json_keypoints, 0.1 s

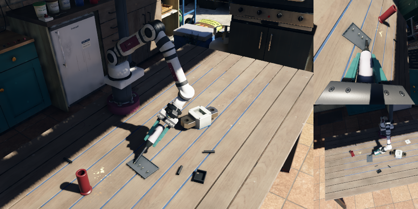R 338 -196 61, -27 -67 -69, -84 -18 51, 33. Camera 943 -900 860, -52 65 -56, 80 60 -4
{"arm": {"points": [371.3, -115.9, 144.3, 360.6, -191.4, 47.9, 316.2, -200.9, 74.8]}}

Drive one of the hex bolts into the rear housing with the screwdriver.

{"arm": {"points": [370.9, -122.6, 144.2, 346.5, -200.2, 55.4, 329.6, -203.9, 65.5]}}
